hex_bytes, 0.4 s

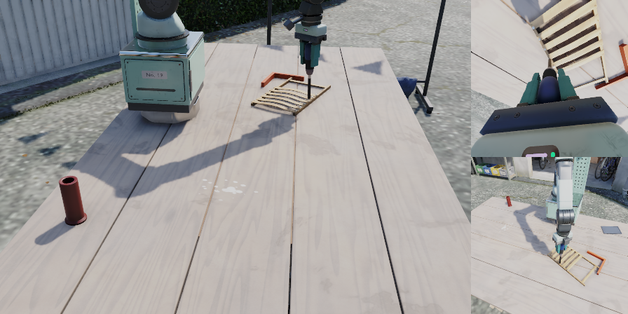R 243 479 1519, 3 100 -1, -65 3 76, 34. Camera 634, 0 48 88, 100 0 0

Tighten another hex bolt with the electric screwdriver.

801805874800800800FF5
